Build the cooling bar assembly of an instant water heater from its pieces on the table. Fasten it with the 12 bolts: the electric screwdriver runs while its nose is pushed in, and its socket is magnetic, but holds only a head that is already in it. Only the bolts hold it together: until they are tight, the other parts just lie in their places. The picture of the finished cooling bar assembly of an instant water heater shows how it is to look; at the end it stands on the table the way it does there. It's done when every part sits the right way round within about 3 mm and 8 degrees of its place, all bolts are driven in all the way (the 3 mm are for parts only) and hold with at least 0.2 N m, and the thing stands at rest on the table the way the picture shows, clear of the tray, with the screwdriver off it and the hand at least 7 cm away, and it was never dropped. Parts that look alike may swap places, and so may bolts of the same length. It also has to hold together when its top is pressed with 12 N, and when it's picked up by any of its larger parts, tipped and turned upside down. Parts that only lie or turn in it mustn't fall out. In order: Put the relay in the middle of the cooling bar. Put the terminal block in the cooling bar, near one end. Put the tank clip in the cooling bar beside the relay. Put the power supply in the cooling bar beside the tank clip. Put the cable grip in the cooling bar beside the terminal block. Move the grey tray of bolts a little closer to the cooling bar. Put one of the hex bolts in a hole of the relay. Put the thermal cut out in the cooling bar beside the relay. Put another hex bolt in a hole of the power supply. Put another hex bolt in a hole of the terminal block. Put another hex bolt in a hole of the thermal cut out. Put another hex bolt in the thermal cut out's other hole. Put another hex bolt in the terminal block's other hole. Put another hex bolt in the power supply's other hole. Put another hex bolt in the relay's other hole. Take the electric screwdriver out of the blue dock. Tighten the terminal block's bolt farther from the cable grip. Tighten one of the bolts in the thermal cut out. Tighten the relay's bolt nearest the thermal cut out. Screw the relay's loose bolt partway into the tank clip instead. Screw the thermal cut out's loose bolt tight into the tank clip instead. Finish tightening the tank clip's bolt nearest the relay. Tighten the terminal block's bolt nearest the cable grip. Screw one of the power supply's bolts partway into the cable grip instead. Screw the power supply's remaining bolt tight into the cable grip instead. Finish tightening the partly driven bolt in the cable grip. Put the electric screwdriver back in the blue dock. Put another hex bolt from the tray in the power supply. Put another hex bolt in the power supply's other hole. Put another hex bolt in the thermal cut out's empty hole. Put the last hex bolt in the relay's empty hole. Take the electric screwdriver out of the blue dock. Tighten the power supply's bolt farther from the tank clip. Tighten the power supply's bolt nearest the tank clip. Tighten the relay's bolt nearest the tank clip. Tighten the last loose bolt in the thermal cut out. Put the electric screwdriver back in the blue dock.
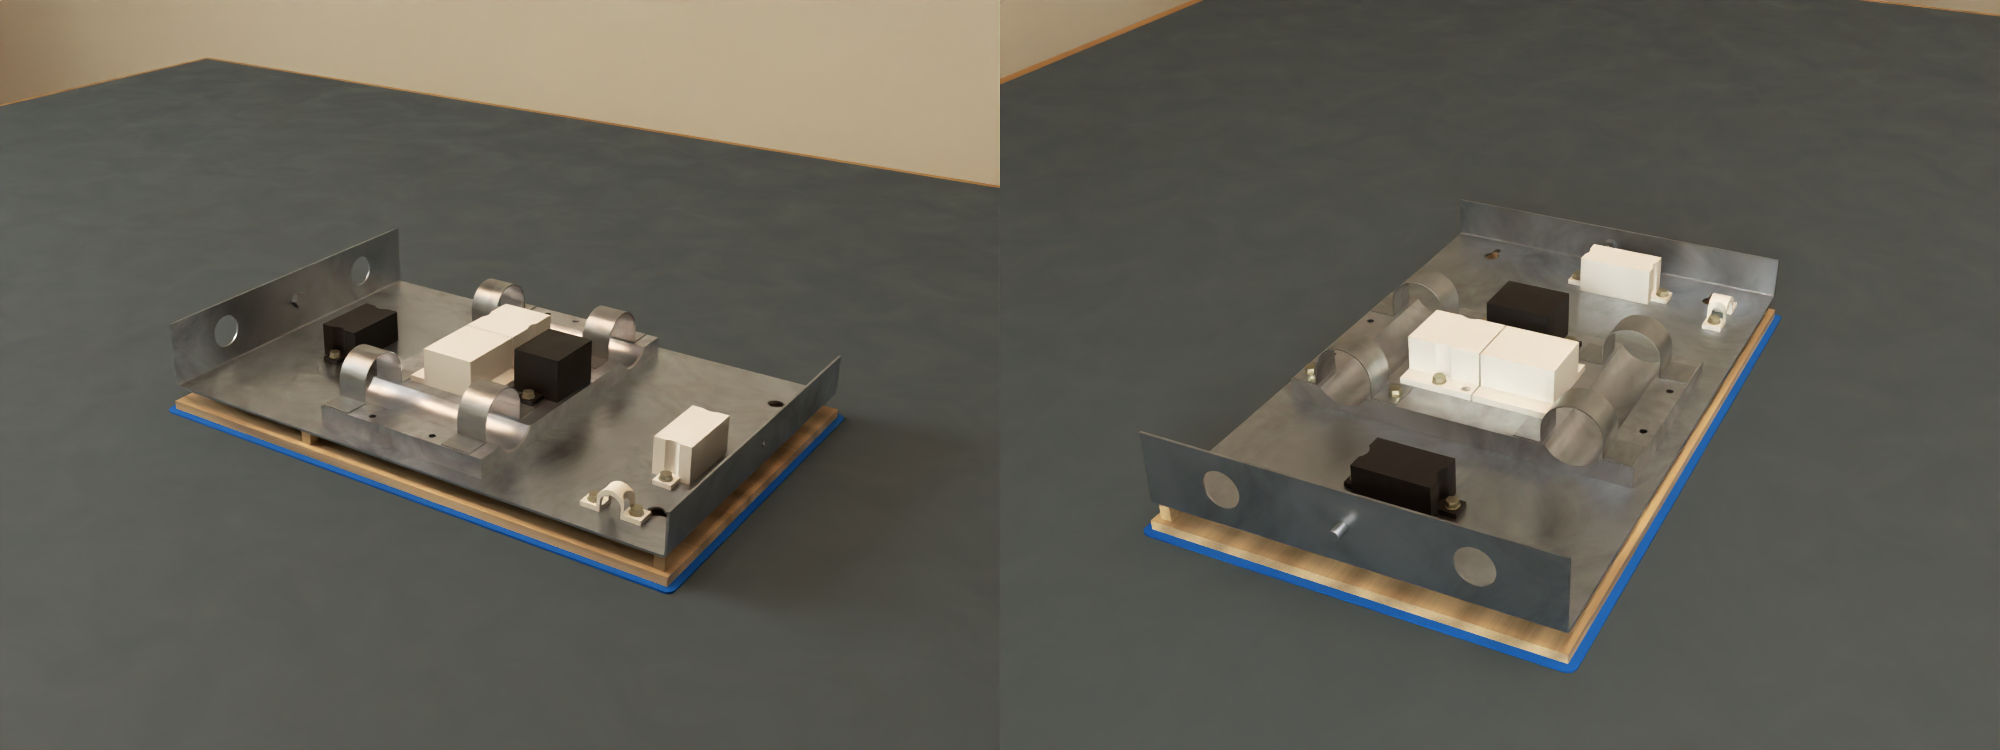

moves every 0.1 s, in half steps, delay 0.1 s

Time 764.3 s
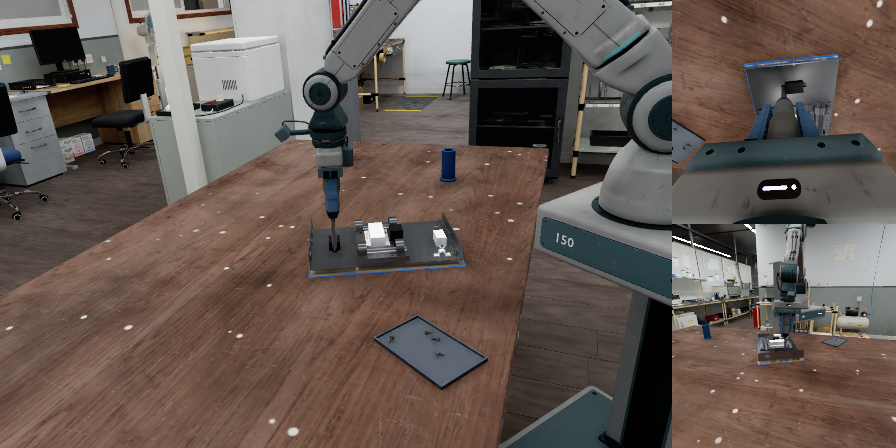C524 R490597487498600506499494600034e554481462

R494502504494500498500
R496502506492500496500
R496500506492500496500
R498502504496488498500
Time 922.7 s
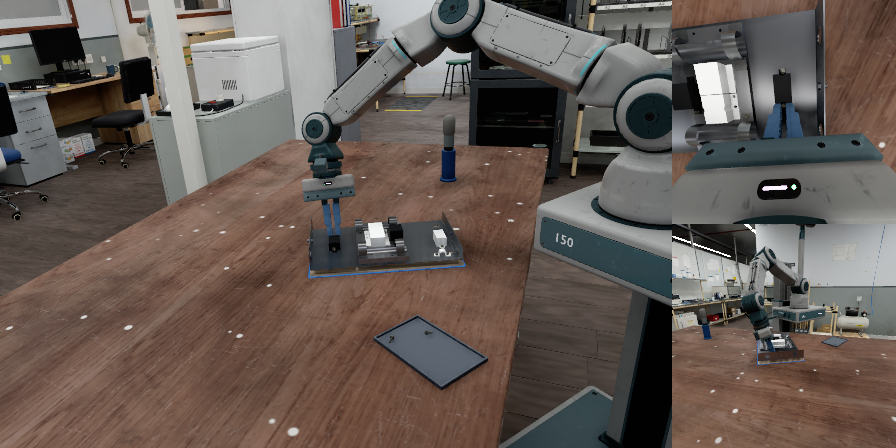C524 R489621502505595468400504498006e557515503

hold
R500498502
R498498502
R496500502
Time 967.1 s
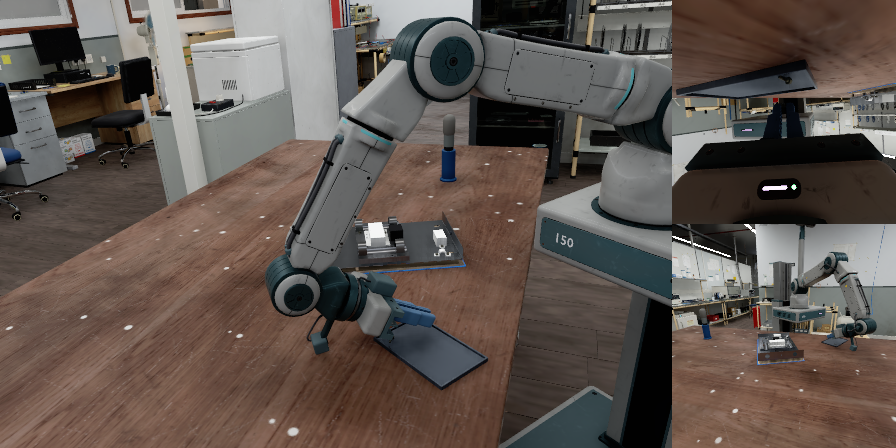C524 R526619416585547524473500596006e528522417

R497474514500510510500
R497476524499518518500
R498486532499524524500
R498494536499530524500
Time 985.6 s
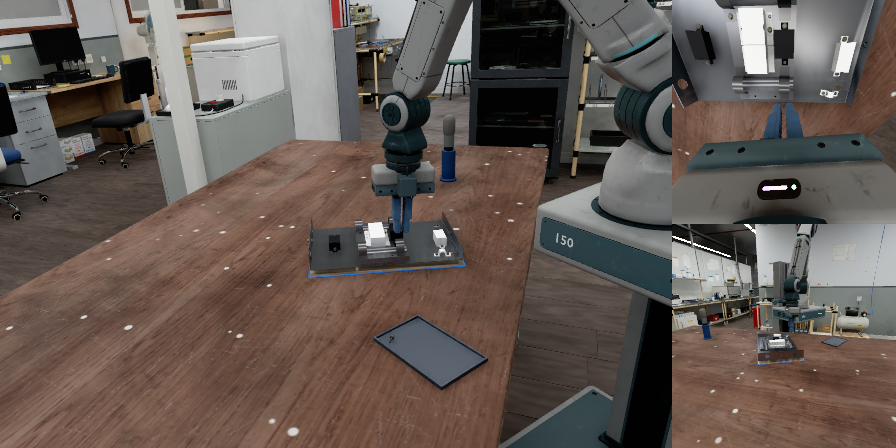C524 R522606472495600499599505510006e561472446

R501494430465484488500
R503498430465486486500
R505500430465486486500
R503500430465486488500
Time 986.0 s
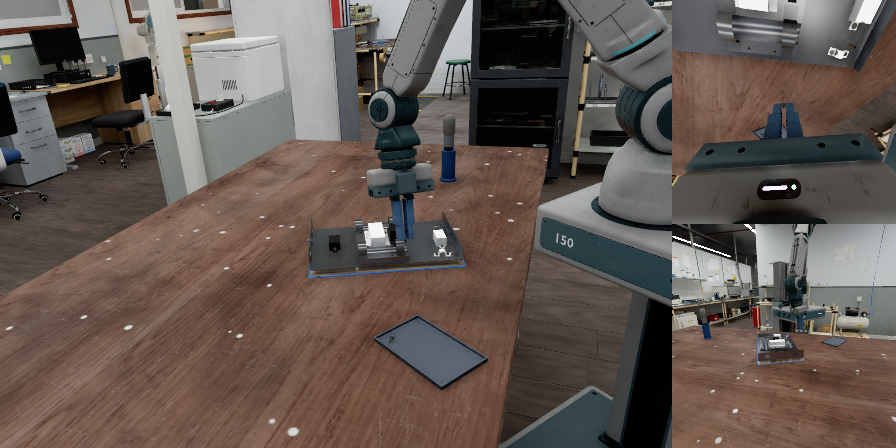C524 R523604457506596474598500521006e560473451

R503500428465486488500
R501500428465486488500
R503500430465486488500
R503500430463486490500
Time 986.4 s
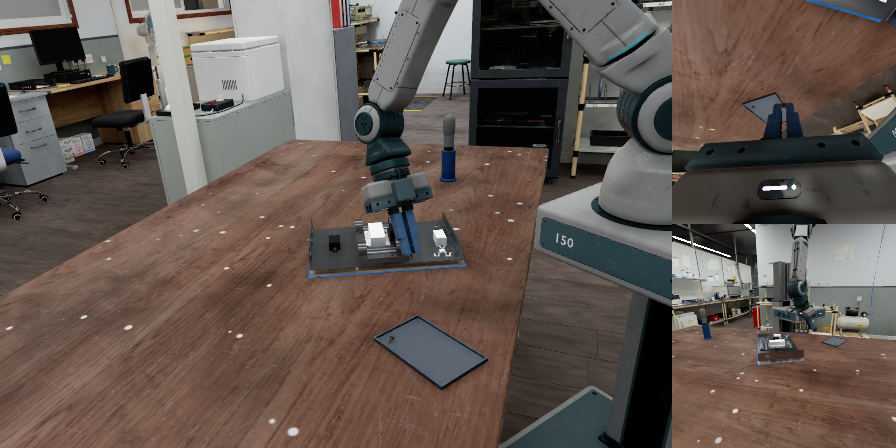C524 R523604442518586452595497531006e555479454

R505504428463488490500
R502512424463488490500
R502524418465488488500
R502536414469488487500
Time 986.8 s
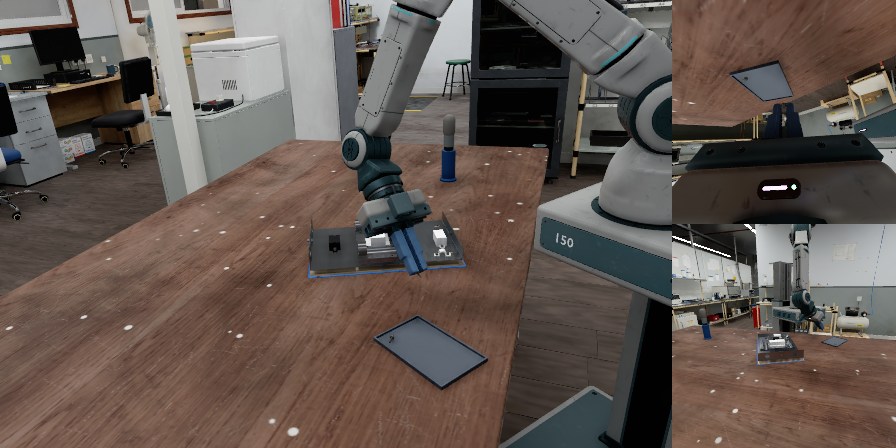C524 R524605427530569434591499541006e547487458

R502542422473490489500
R501544436480492491500
R500538458486496493500
R501532472492498494500
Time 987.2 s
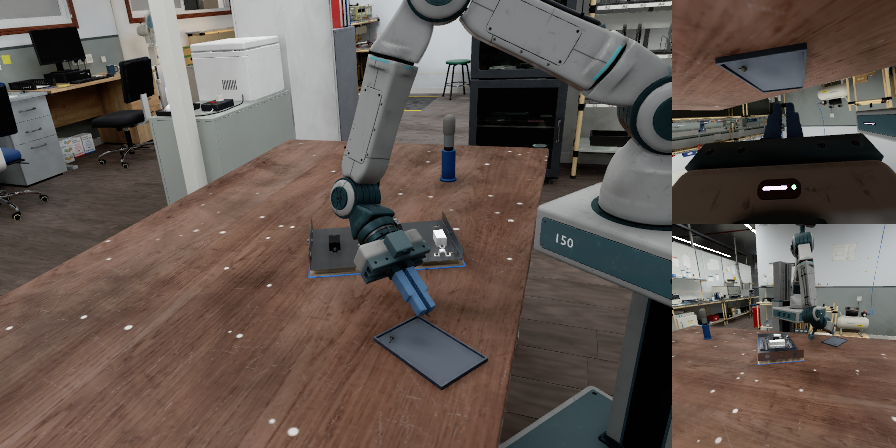C524 R525614410541552425588500548006e536503458

R501524484496498498500
R502518490498498500500
R502516494498500500500
R500518496
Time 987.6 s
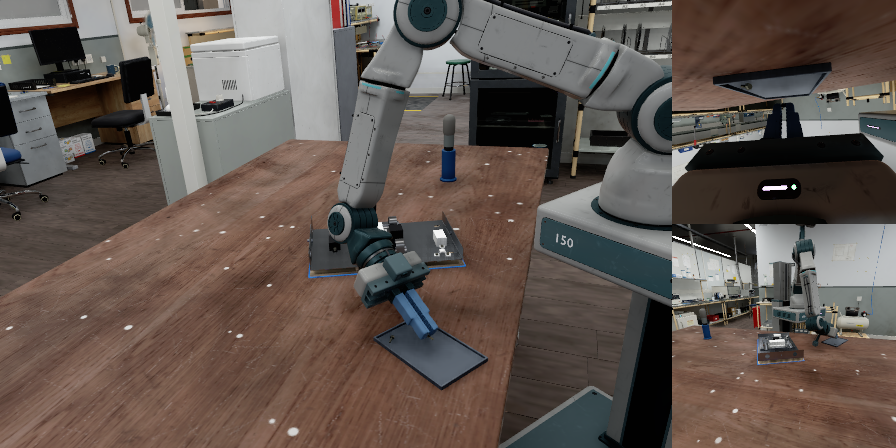C524 R525619406544548424587500550006e533510457

R500518498
R500516498
R500510500
hold
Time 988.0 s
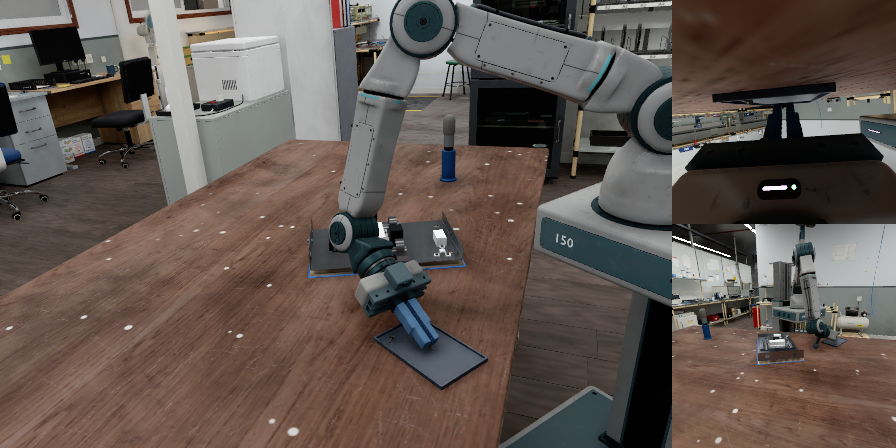C524 R525623405544547423587500550006e531514457

R500502500
hold
hold
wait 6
R500500500500500498506
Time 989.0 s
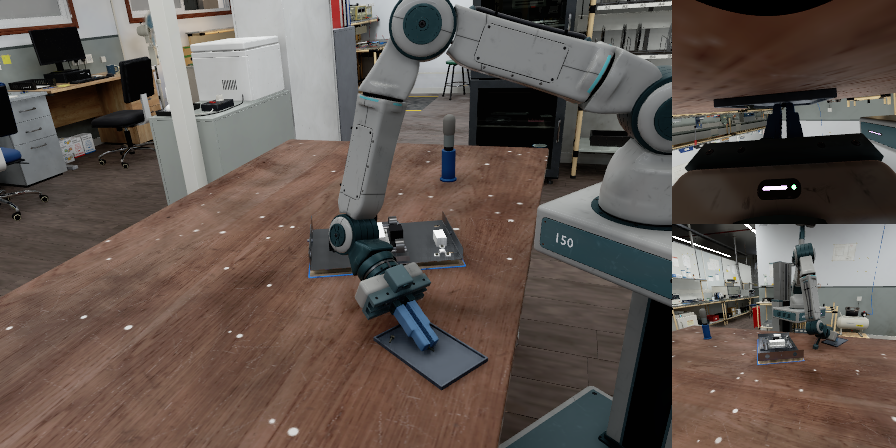C524 R525624405544547423587500550006e531514458

hold
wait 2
R500498500
R500486500500494500500
R500474500500488500500
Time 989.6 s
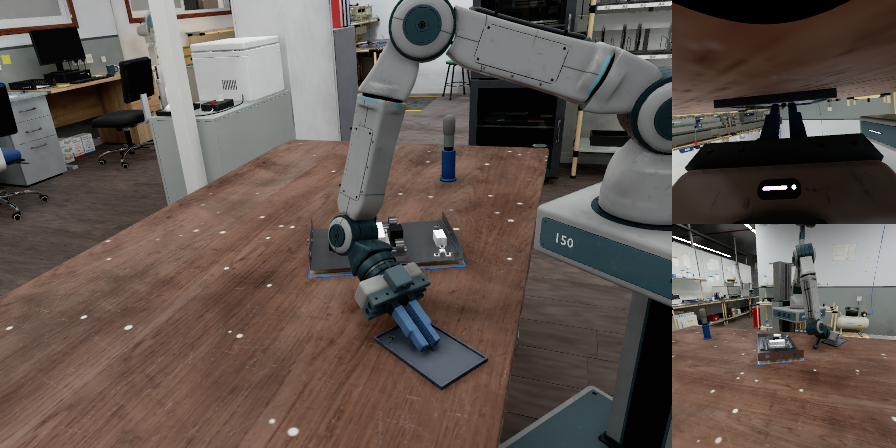C524 R525624405544547423587500550012e531514457

R500472500500480502500
R500476502500472502500
R500478502500468500500
R500482502500472498500
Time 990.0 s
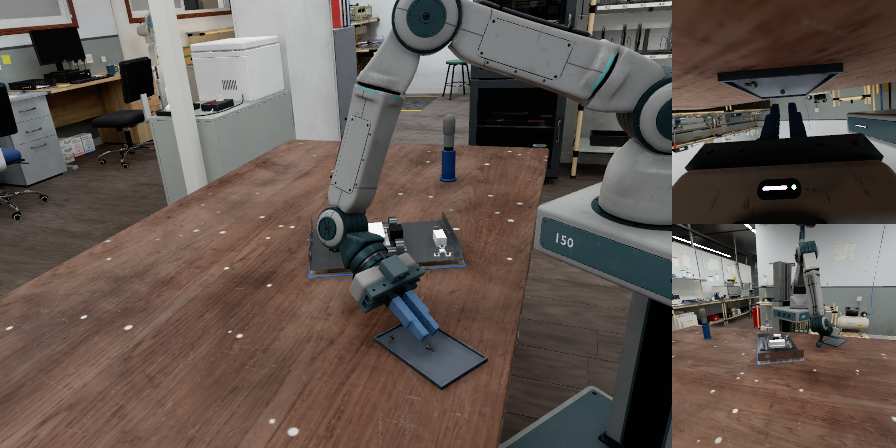C524 R525618406554547430579500561012e531512453

R500502500500482498500
R500524500
R502530500500498500500
R500522500
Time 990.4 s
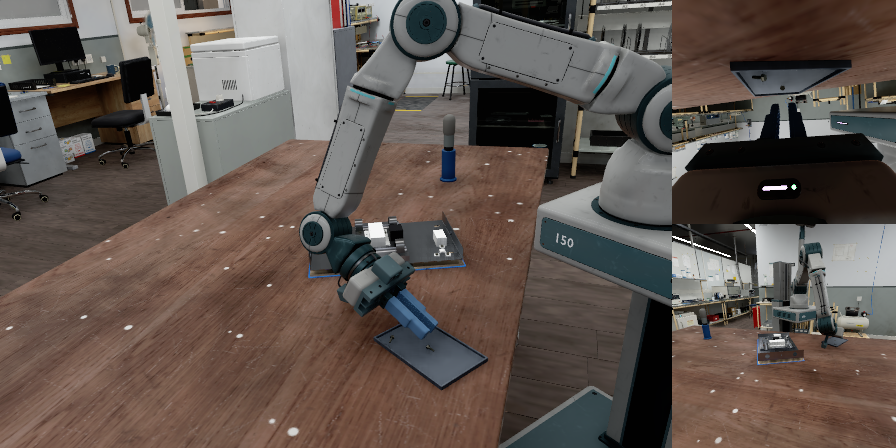C524 R525619406563547438570500572012e529514449

R500510500
hold
hold
R500500500
hold
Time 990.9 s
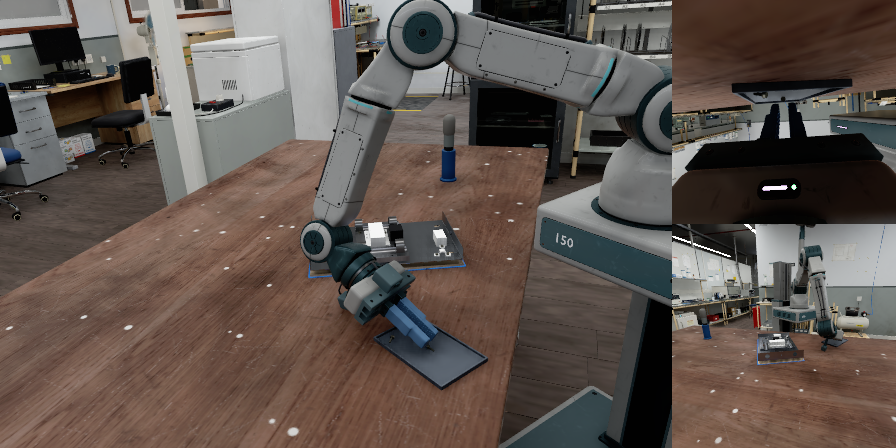C524 R525621406563547439570500572012e529516449

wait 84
R500504500
R500508500
R500510500
R502508500
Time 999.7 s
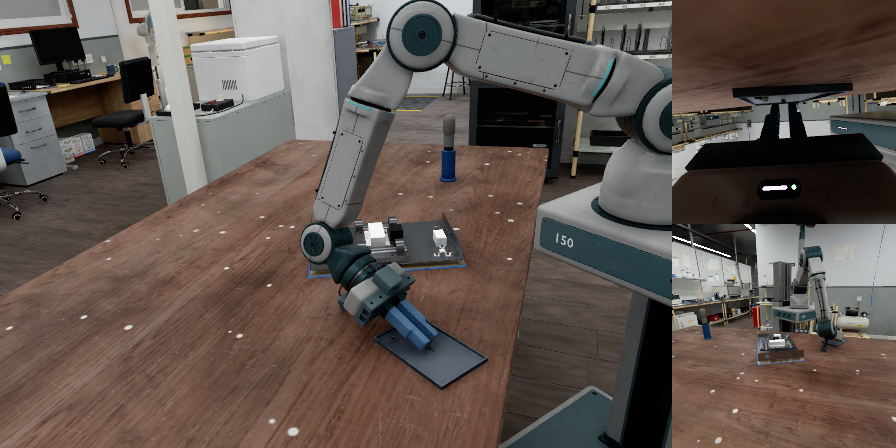C524 R525623406563547439570500572012e528517449

R502506500
R500506500
hold
hold
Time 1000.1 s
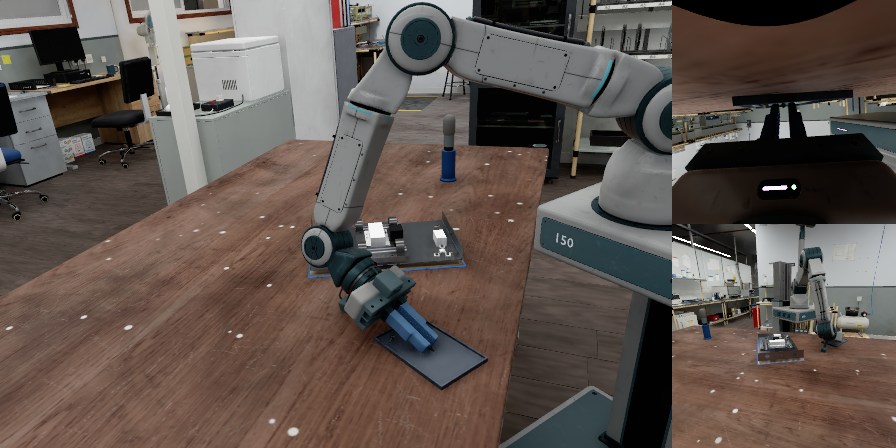C524 R525624406563547438570500572012e528518449

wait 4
R500502500500500500497
hold
R500502500500500500497
hold
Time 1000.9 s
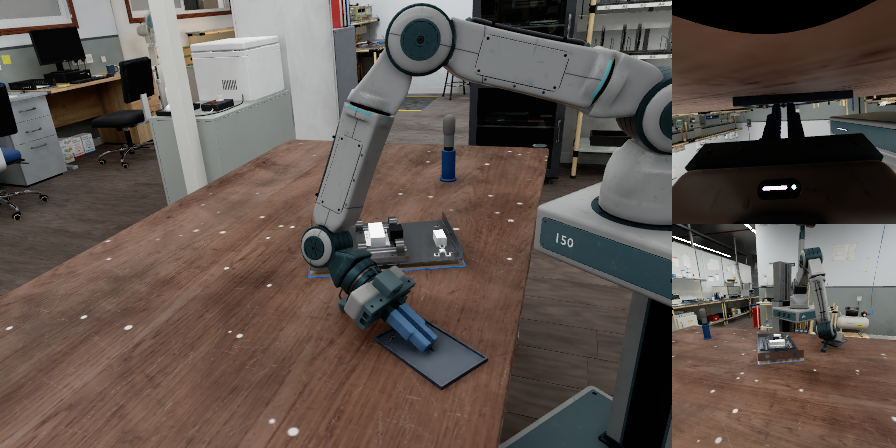C524 R525624406564546438570500572008e528519449

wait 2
R500498500
R502486498
R502474498
R502472500
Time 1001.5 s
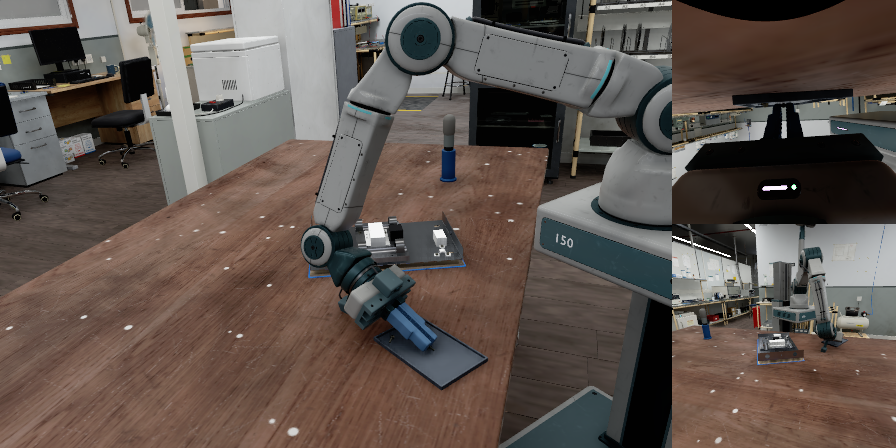C524 R525623406564546438570500572006e528518449

R500480500
hold
R500498500
hold
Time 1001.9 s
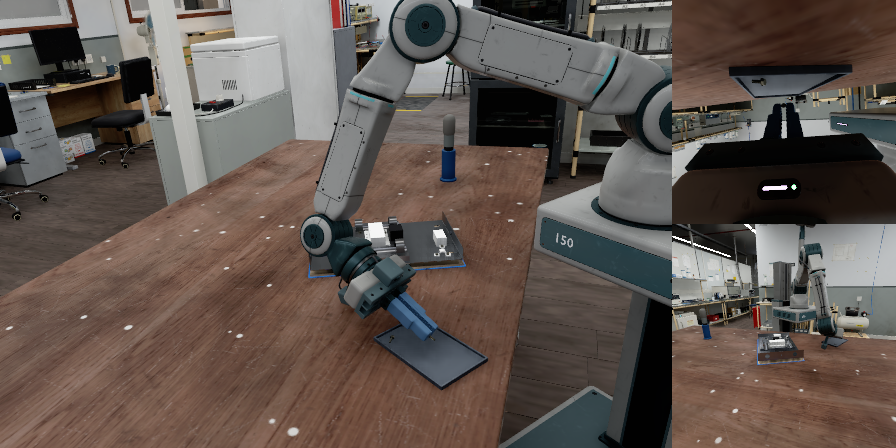C524 R525618406563547438570500572006e530514449

hold
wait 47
R500492504502502502500
R501478512506504504500
R499472526512508509500
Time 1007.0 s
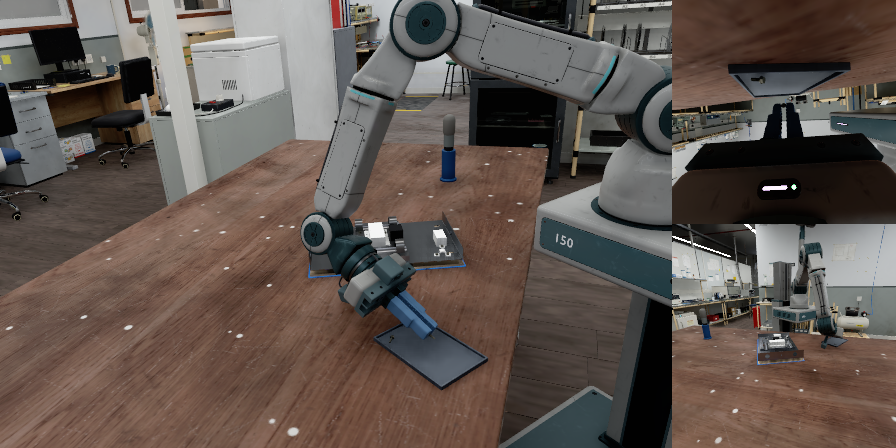C524 R525617406563548438570500571006e530513449

R498480544519512515500
R499490556525514519500
R499494560527516519500
R497494560529518519500
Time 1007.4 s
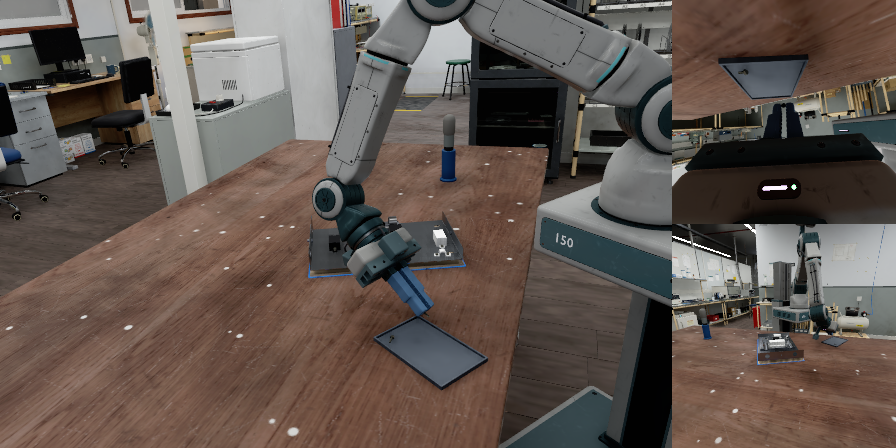C524 R525614416551563441577498564006e536501450

R497494562531518517500
R499494562533516514500
R499494562533514510500
R499494564533514510500
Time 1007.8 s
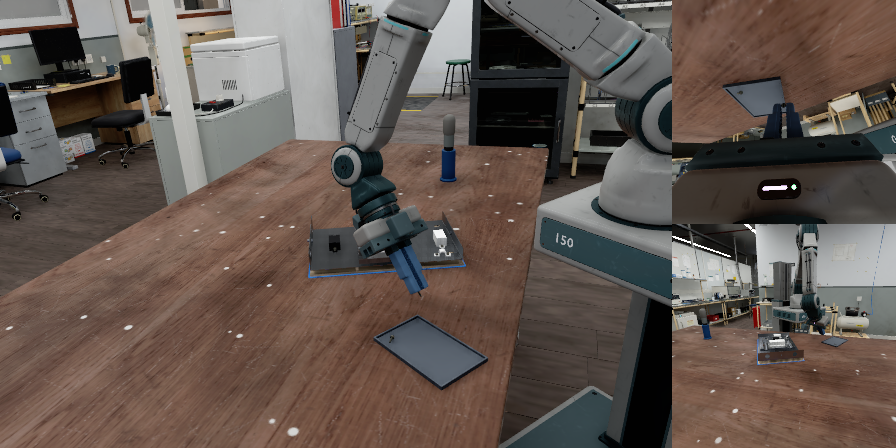C524 R524613429535580452585494553006e544489450

R499494564535516510500
R499494564534516508500
R497496564532516508500
R497498564533516510500
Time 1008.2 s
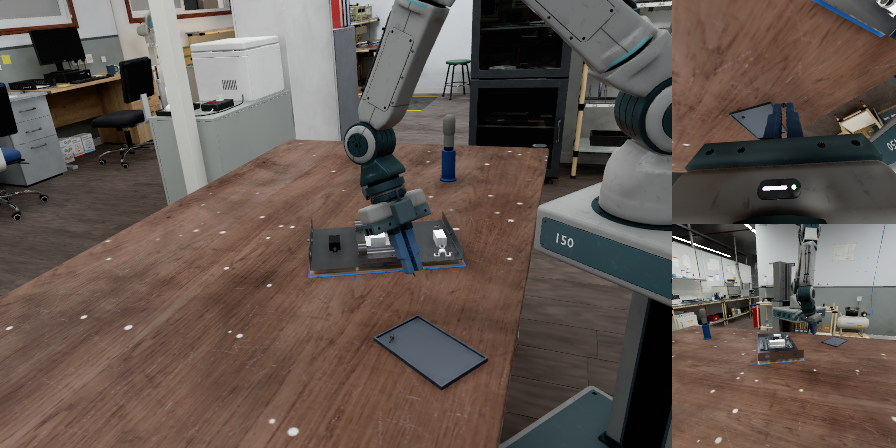C524 R524611443525592470591489541006e550482445

R499496562533516512500
R499494562533516512500
R497494562533518514500
R497496564533518514500
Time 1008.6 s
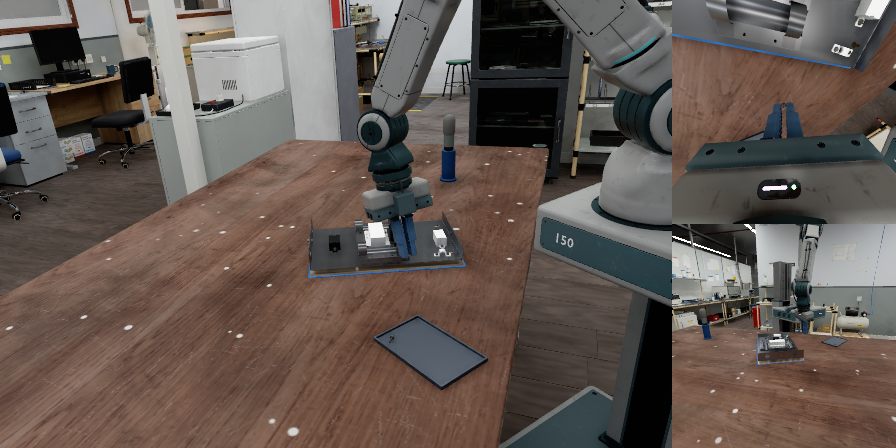C524 R523611456514599490596490526006e554478441

R499494566531518513500
R500494574531518511500
R500494582532516508500
R500496582532516506500
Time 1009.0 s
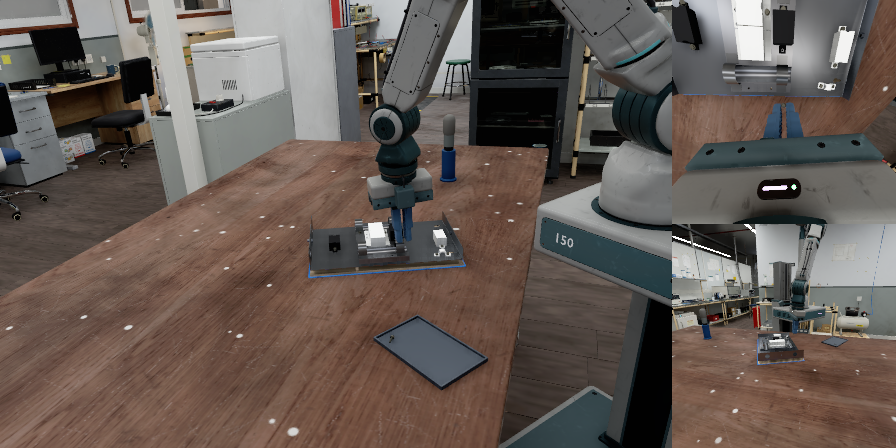C524 R523609471504599511599494511006e555476435

R497502570526514503500
R496512552518510501500
R498522534512506499500
R499526520508502500500
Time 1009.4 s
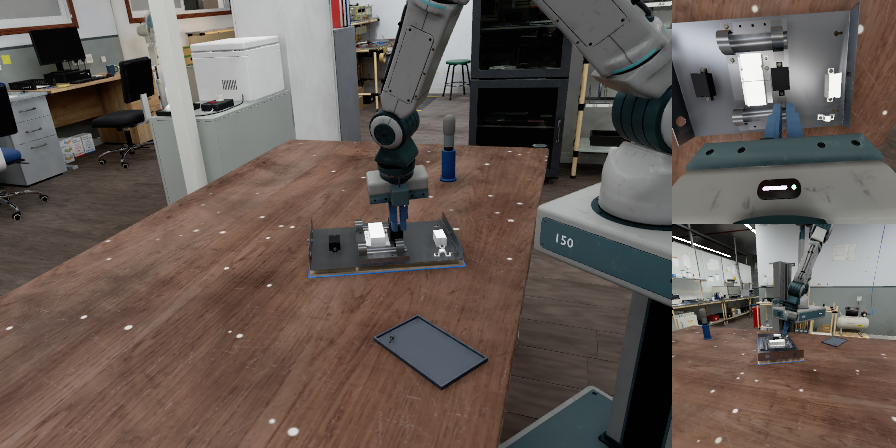C524 R522611485504596527600495502006e551481430

R498526508
R500520504
hold
R500502500
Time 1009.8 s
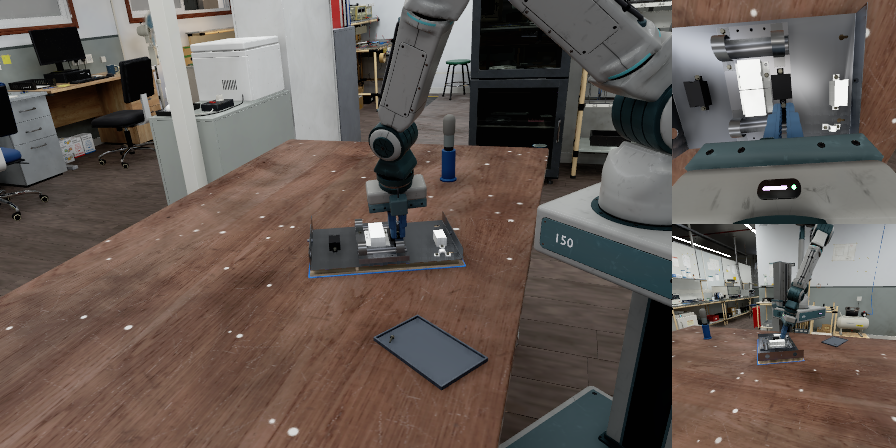C524 R522615487504596529600495501006e547485430

hold
hold
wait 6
R500504502
R500508504
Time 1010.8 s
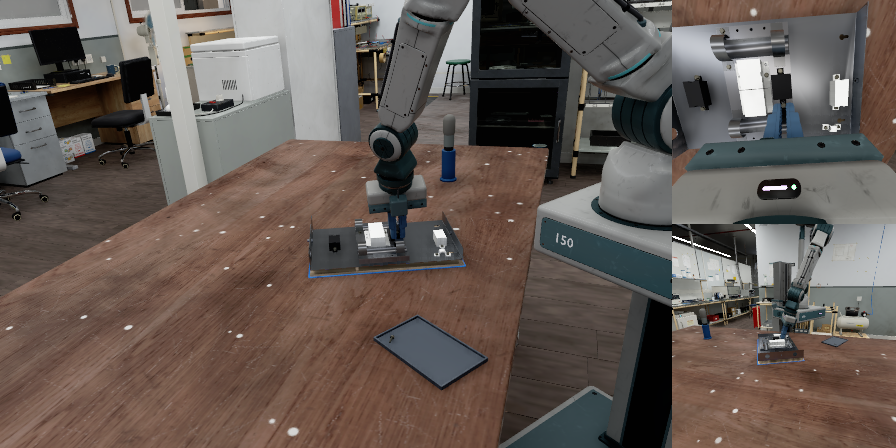C524 R522616486504596529600495501006e546485430

R500510502
R500508500500500502500
R500504500
R502502502
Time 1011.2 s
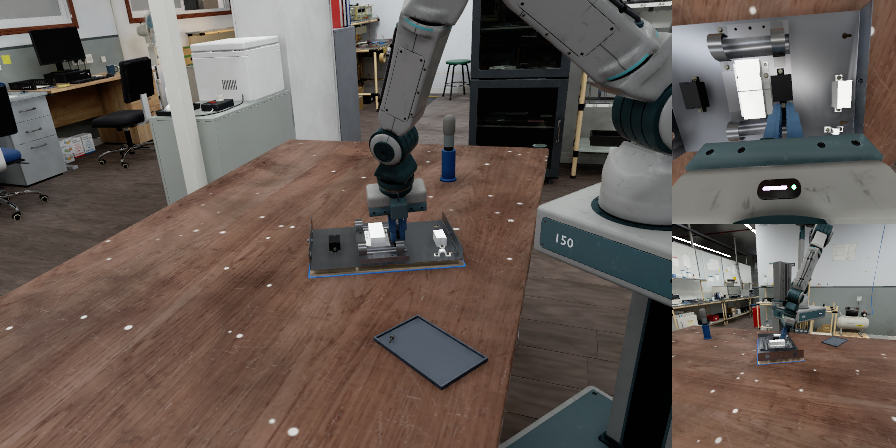C524 R522617487504596529600496501006e545486431

R500502500
R498502500
R498500500
R500500500
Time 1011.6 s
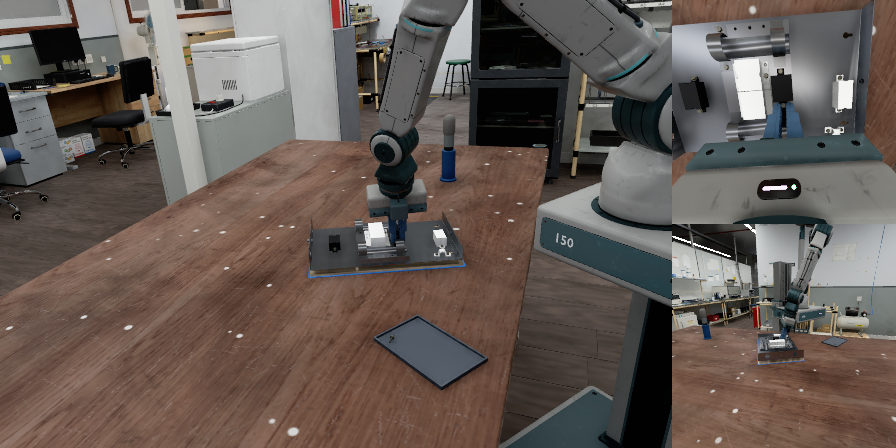C524 R522618487504596529600496501006e545487431

R500502500
R500504500
R500504500
R500504500
R502504500
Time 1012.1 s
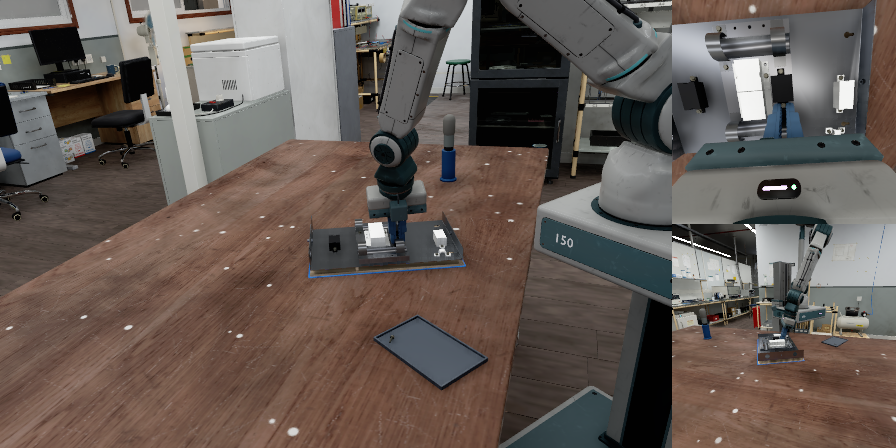C524 R522618487504596529600496501006e545487432

R502504500
R502504500
hold
R500502502
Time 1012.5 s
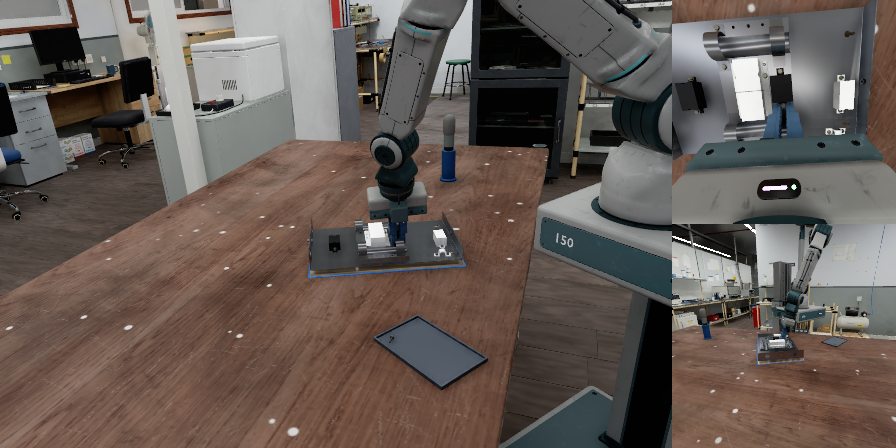C524 R522619487503596529600496501006e544487432

R498502500
hold
R498504496
hold
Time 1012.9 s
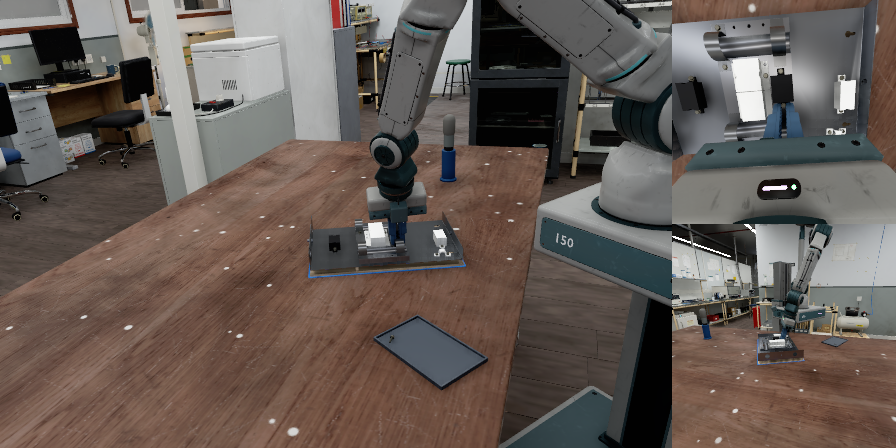C524 R522619487504596529600496501006e544488432

R500502496
R502502498
hold
R504502500
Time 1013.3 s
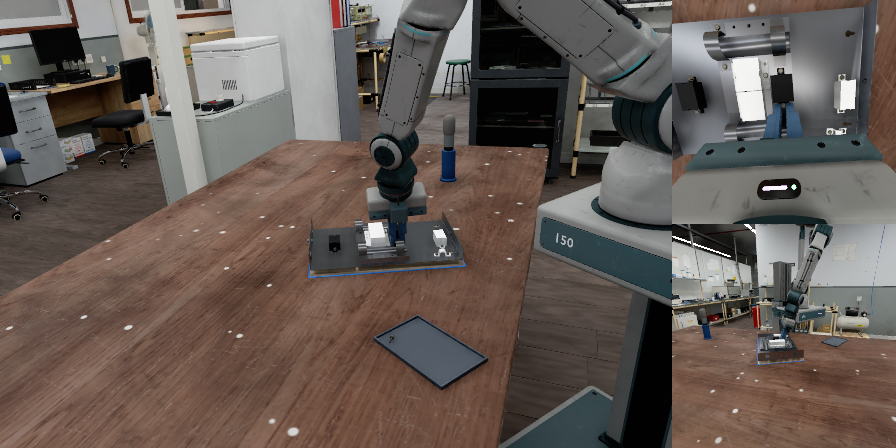C524 R522619487503596529600496501006e544488431

hold
R502502500
R500500498
hold
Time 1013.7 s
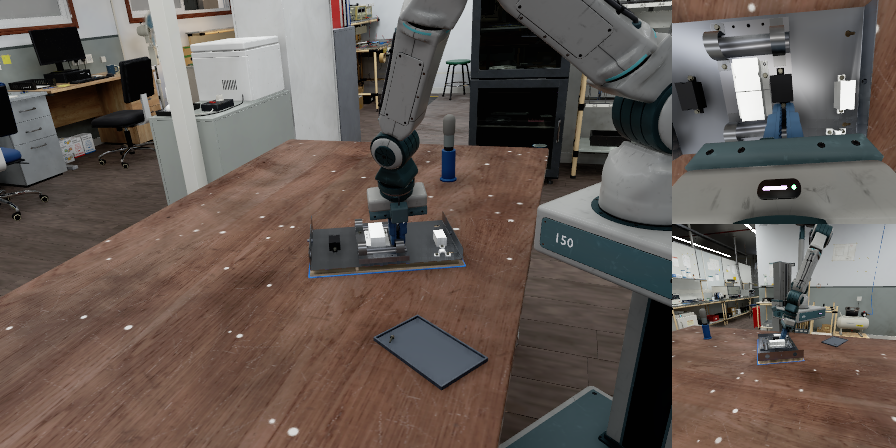C524 R522619487503596529600496501006e544488432

hold
hold
hold
hold
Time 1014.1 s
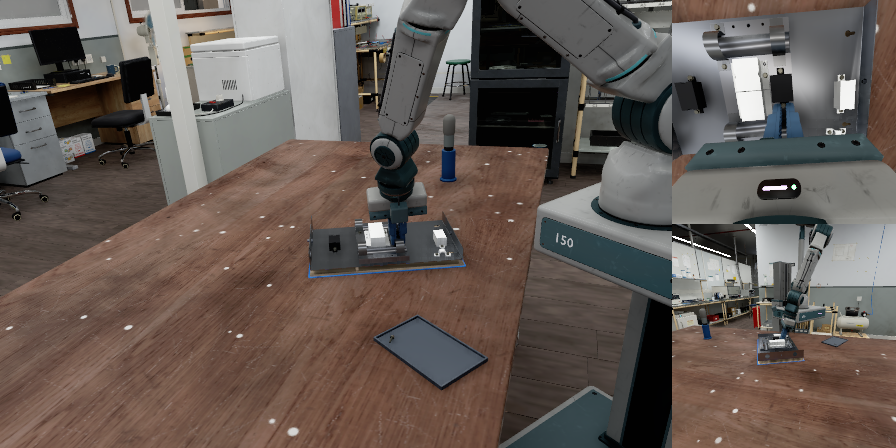C524 R522619487503596529600496501006e544488431

hold
hold
hold
hold
hold
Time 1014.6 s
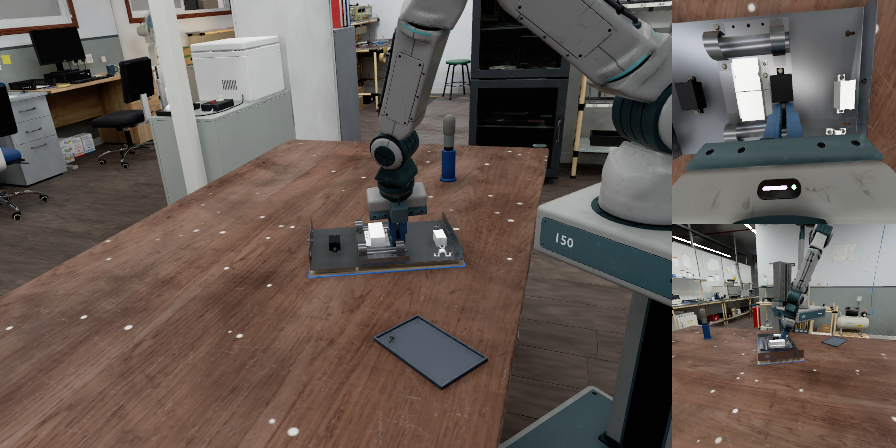C524 R522619487504596529600496501006e544488431

hold
hold
hold
hold
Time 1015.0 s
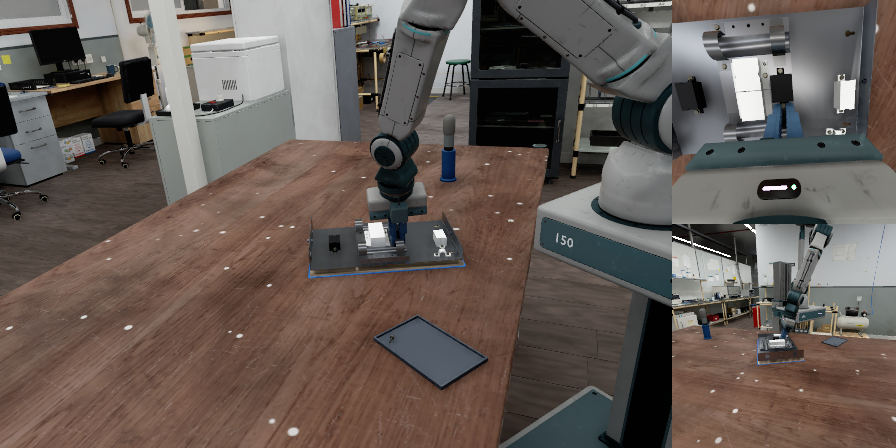C524 R522619487504596529600496501006e544488431

hold
hold
hold
hold
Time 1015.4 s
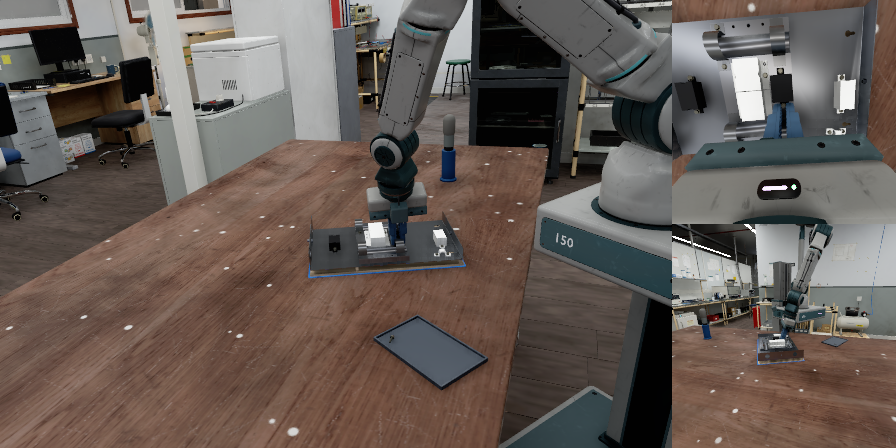C524 R522619487504596529600496501006e544488431

hold
hold
hold
hold
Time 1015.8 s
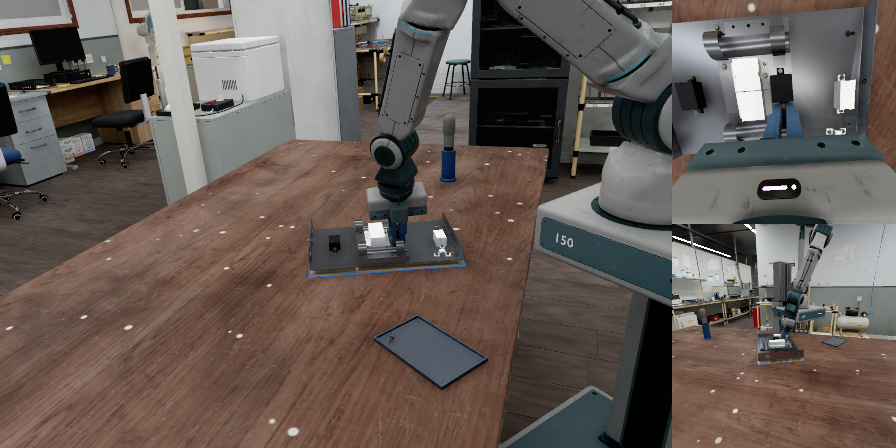C524 R522619487504596529600496501006e544488431

hold
hold
hold
hold
